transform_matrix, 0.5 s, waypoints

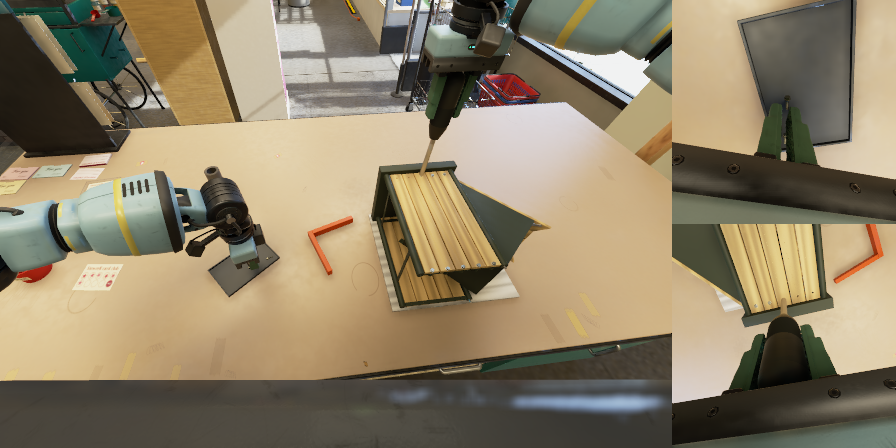R 625 -195 334, 1 1 -100, -11 99 0, 36. L 488 200 26, 0 0 -100, 93 36 0, 7. Base. Head 0 52. Camera 174 0 576, 62 0 -79, 0 -100 0
right matrix: -0.994 -0.111 0.009 0.625 -0.111 0.994 0.005 -0.195 -0.010 0.004 -1.000 0.334; gripper: 0.036
left matrix: -0.361 0.933 -0.004 0.488 0.933 0.361 0.000 0.200 0.001 -0.004 -1.000 0.026; gripper: 0.007
base: 0.000 0.000 0.000
head: -0.001 0.908

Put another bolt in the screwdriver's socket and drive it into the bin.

right matrix: -0.994 -0.110 0.014 0.625 -0.110 0.994 0.001 -0.195 -0.014 -0.001 -1.000 0.329; gripper: 0.026
left matrix: -0.377 0.926 -0.004 0.487 0.926 0.377 0.001 0.201 0.002 -0.003 -1.000 0.016; gripper: 0.000
